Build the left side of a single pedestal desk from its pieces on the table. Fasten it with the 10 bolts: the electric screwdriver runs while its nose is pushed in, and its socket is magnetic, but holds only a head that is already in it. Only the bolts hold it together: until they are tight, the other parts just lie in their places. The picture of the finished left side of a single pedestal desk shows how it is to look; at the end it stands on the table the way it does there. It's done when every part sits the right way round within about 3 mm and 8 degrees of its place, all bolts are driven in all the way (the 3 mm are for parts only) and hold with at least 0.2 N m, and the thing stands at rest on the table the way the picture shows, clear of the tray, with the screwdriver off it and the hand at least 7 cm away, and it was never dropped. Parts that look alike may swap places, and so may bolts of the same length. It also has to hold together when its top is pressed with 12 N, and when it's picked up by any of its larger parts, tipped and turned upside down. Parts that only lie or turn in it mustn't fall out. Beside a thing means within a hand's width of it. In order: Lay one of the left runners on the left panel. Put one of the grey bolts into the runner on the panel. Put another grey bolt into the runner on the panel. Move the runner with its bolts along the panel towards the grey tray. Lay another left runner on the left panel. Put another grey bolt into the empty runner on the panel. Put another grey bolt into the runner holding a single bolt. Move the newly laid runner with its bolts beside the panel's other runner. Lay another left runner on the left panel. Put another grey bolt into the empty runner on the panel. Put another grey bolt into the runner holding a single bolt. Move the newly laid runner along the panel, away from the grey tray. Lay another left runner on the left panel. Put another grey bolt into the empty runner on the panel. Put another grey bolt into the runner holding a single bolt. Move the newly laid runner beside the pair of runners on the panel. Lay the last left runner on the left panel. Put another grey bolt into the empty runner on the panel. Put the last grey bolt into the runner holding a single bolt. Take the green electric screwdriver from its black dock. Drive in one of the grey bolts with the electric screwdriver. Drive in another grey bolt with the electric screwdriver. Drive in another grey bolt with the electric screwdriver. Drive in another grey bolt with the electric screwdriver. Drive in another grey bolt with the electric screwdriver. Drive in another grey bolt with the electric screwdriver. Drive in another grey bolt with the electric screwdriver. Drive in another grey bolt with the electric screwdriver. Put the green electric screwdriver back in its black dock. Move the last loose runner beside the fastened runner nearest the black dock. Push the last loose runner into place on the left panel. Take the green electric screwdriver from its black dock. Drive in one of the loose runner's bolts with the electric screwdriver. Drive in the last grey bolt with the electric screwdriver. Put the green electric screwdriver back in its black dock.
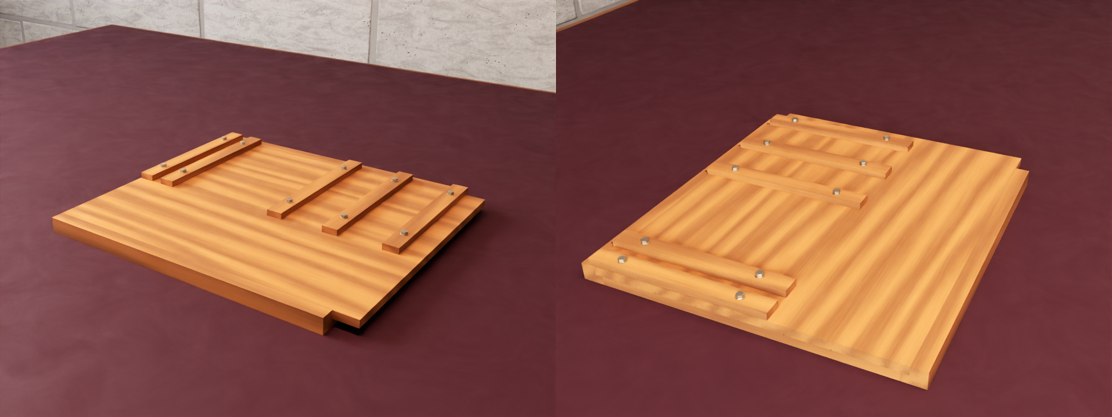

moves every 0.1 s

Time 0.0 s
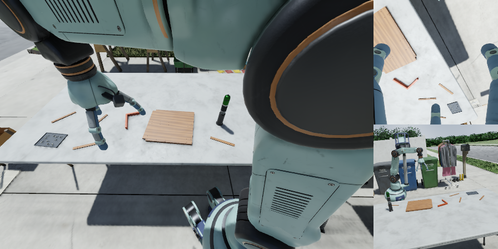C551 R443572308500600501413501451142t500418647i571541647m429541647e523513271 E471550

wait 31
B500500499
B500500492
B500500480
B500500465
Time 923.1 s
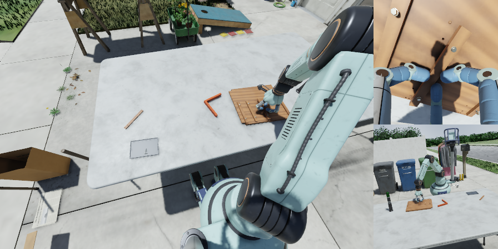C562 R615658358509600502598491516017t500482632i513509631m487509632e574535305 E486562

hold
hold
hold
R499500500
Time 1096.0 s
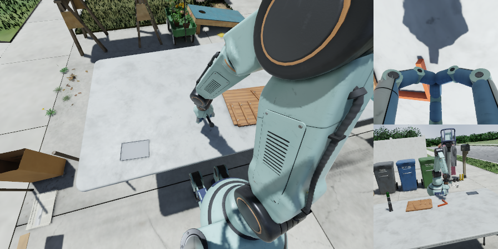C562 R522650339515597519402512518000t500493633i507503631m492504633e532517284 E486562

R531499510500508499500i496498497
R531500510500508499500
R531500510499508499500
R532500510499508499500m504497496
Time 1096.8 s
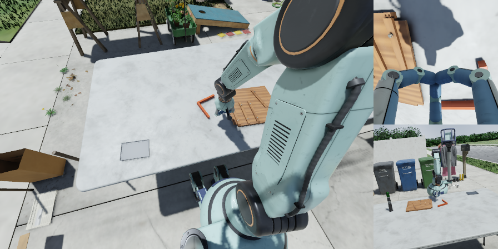C562 R550650348521597514410514541000t500493633i507503631m492504633e541518289 E486562

R531499510500508498500
R532499509500508498500m505497496
R532499509501508499500
R532500509501508499500
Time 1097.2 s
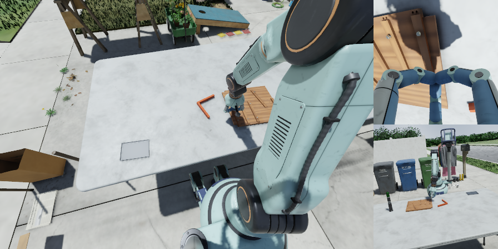C562 R564650352524596512416515552000t500493633i507503631m492504633e545520292 E486562

R532500509500508498500
R531499509500508498500
R531499509501508498500
R531499510501507498500
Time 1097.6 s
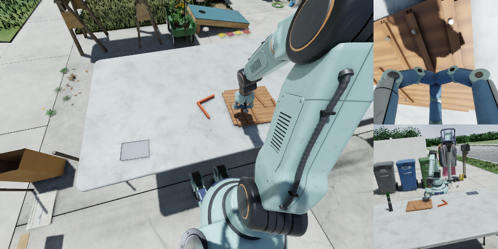C562 R578649356527596509423516561000t500493633i507503631m492504633e550522296 E486562

R531500510501507498500
R531500509501508498500i497499499
R532499509501508498500
R532499510501508498500
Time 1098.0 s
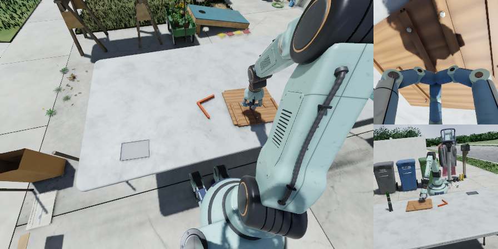C562 R593649360530595507431517570000t500493633i508503632m492504633e555525299 E486562

R531499510501508498500
R531499510501508498500
R531499510501507498500
R530501510501507498500i496499498
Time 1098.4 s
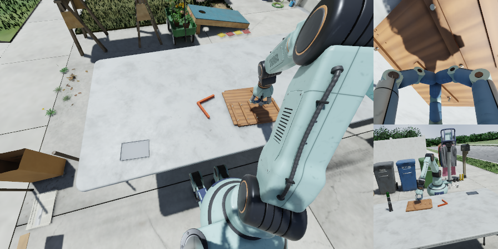C562 R607649365533594504440518578000t500493633i508503632m492504633e561530303 E486562

R528502509501507498500
R524503507501506498500
R519505506501505498500
R514506505501503499500m505497495
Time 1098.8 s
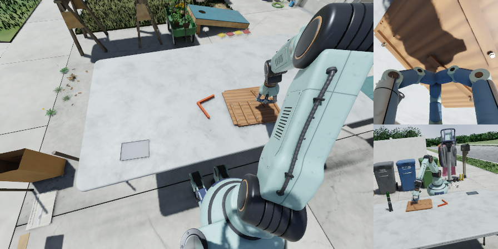C562 R616651368535594502448518583000t500493633i508503632m492504633e566535307 E486562

R509506504501502499500
R505506501
R502504500
R501502500
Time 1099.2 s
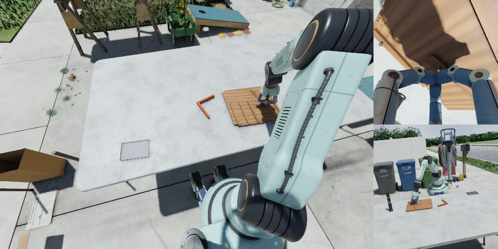C562 R618653368536593502449518584000t500493633i508503632m492504633e568537309 E486562

R500501500
hold
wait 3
Ri496500498
hold
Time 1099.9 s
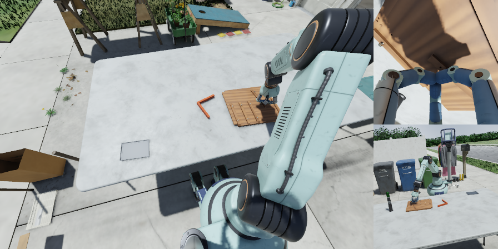C562 R618653368536593502449518584000t500493633i508503632m492504633e568537309 E486562

hold
hold
hold
hold
R500497500
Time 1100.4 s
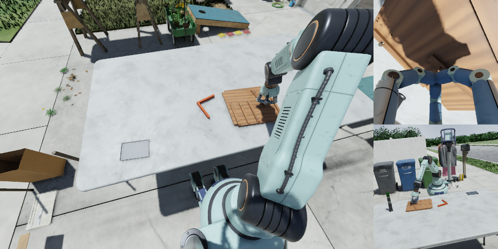C562 R618653368536593502449518584000t500493633i508503632m492504633e568537309 E486562

R499494500
R494488499499499501500
R487483497498497501500
R473488493497494501500
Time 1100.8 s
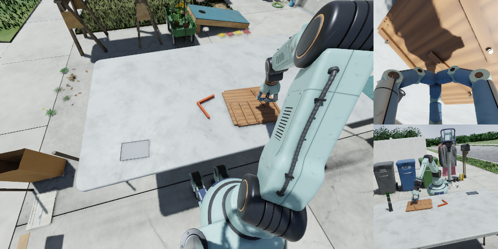C562 R614647367535594502446519582000t500493633i507503632m492504633e565534306 E486562

R459497488494491502500
R451501487493489503500
R449502487493489503500
R450502487493489503500
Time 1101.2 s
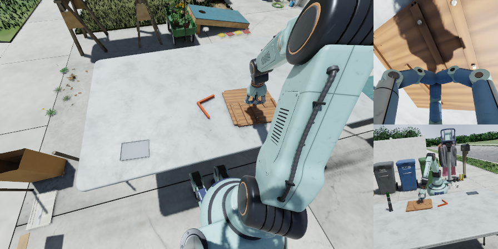C562 R593648361532595498433524570000t500493633i507503632m492504633e557529303 E486562

R449502487493488503500t500503497
R449502487493488504500
R449501487493489504500
R450502487493489504500
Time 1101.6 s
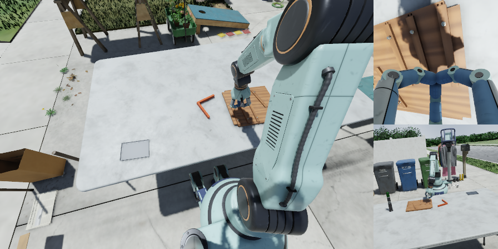C562 R570648355529596494421528554000t500493632i507504632m492504633e548526300 E486562

R450503487494488504500i497499499
R449503487494488504500
R449503487494489504500
R448503487494489505500
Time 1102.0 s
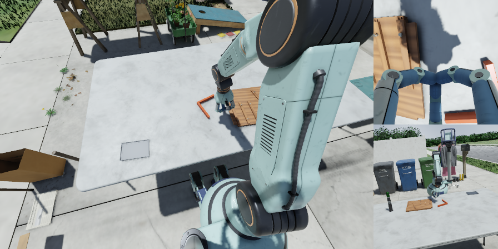C562 R548649350525596490411527536000t500493632i508503632m492504632e540525298 E486562

R449503487494489505500
R449502488494488505500
R448502487494488505500
R450502487494489505500
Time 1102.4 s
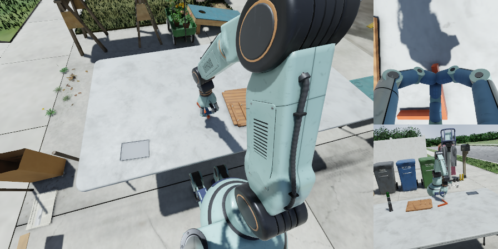C562 R525650344522597486404524517000t500493632i508503632m492504632e532525297 E486562

R451502487494489505500
R449502488495488505500
R449502488495488505500
R449503488495489506500
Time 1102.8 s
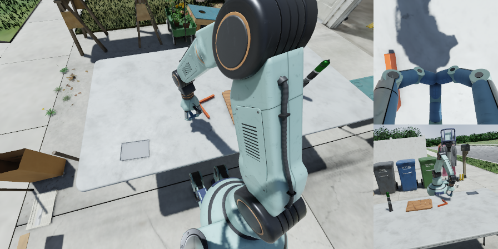C562 R502651338518597482402518498000t500493632i508503632m492504632e523528297 E486562

R450503488495489506500t500503498m506497495
R451503489495489506500
R451503488495489506500
R449503487495488506500
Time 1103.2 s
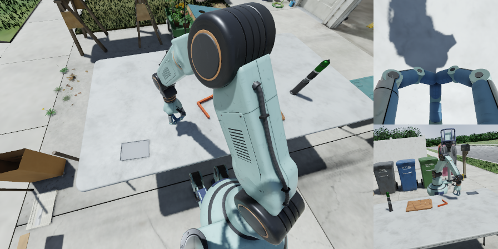C562 R480652332514596477403510480000t500493632i508503632m492504632e514532298 E486562

R449502487496488506500
R449501487496489506500
R449502487496489506500
R450503488496489507500
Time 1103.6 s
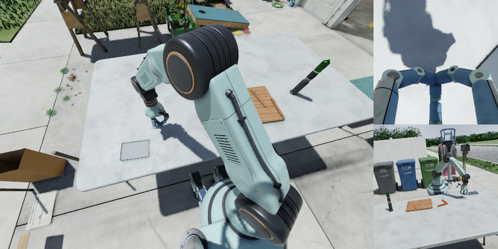C562 R457653326511596474407500462000t500493632i508503632m492504632e503539297 E486562

R449502487496488507500
R450502487496489507500
R450503487496489507500
R453504488497489506500
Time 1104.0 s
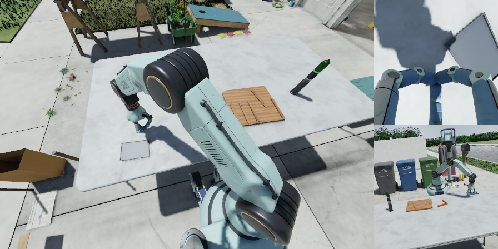C562 R435654321507595470416489447000t500493632i508503632m492504632e492548296 E486562

R457506489497490506500m506497496
R471513493498494505500
R487519497
R496516501500500501500i496500498
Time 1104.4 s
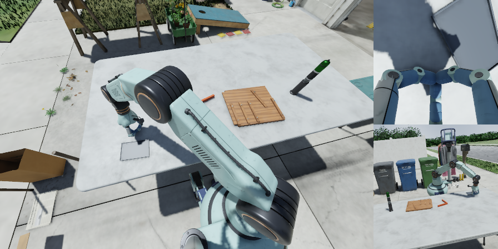C562 R424660318505594468421484441000t500493632i508503632m492504632e485558296 E486562

R499512503
R500508503500500501500
R501505503
R501502502
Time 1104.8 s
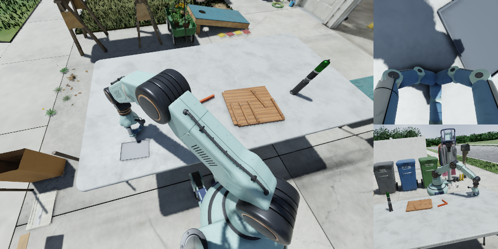C562 R424663319504594467421483441000t500493632i507504632m492504633e484560297 E486562

Ri497499499
hold
hold
hold
hold
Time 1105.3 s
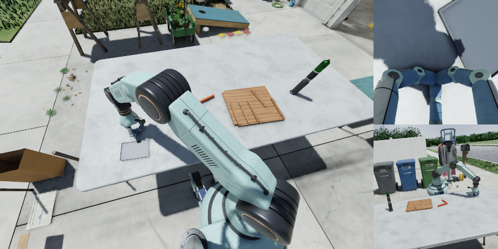C562 R424663319504595468421483441000t500493632i507504632m492504633e484560297 E486562

hold
hold
Rt500506495i493497495m510494491
Rt500512491i486493489m517490484
Rt500517485i479489480m523487475
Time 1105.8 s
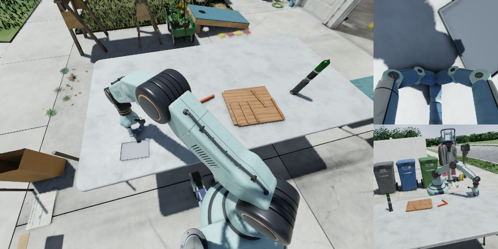C562 R424663319504595468421483441000t500494632i507504632m492504633e484560297 E486562

hold
Rt500511491i487493489m516491486
Rt500502499i497499499m503498498
Rt500498500i502501500m499501500
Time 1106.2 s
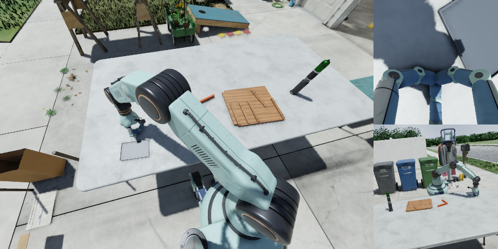C562 R424663319504595468421483441000t500493633i507504632m492504633e484560297 E486562

Rt500497500i503502500m497502500
hold
Rt500497500i501501501m499500500
Rt500496500i502501501m499501500
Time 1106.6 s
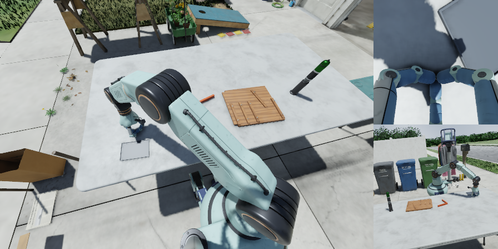C562 R424663319504595468421483441006t500490633i510505632m490506633e484560297 E486562

Rm499501500
hold
hold
R499498501t500498500i501501500m498501500
R497493502
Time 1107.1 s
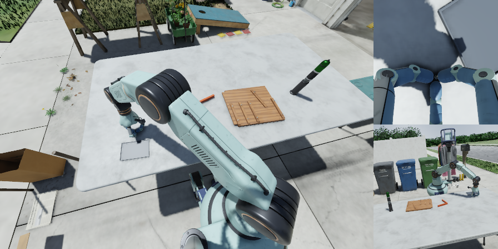C562 R424663319504595468421483441010t500487633i511506633m489507633e484560297 E486562

R495488504i501501500
R494486507
R495488507
R498494504
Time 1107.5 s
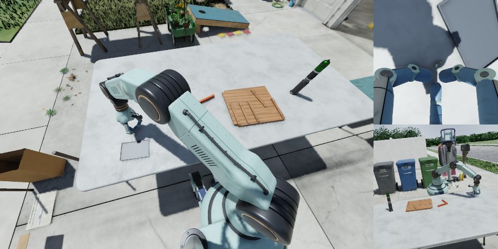C562 R422658322504595468421483441013t500486633i512507633m487507633e484561297 E486562

hold
hold
hold
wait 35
R501503497
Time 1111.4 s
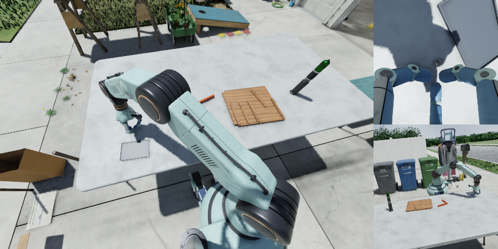C562 R422657322504595468421483441013t500486633i512507633m487507633e484561297 E486562

R504507494500501500500
R506510492500502500500
R506512492500503500500
R504511495
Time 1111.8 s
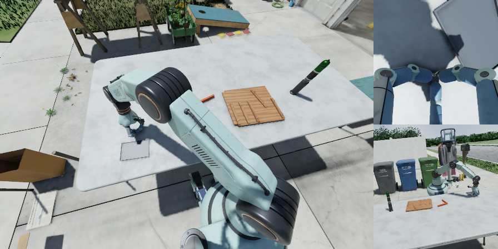C562 R424662319503595467419483443013t500486633i512507633m487507633e484559297 E486562

R502509498
hold
R500502500
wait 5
Rt500500501i499499500m500499501
Rt500505501i496497500m504497501
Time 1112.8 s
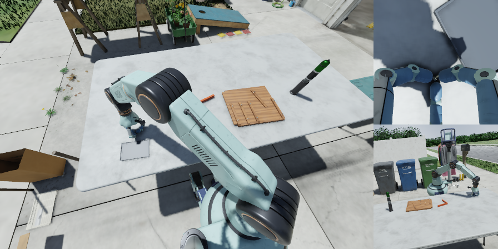C562 R424663319503595468419483443012t500486632i512507633m488507633e484560297 E486562

Rm504497500
R500502499t500505500i495497500m504497500
Rt500505500i495498500m504497500
Rt500501500i495498500m500499500
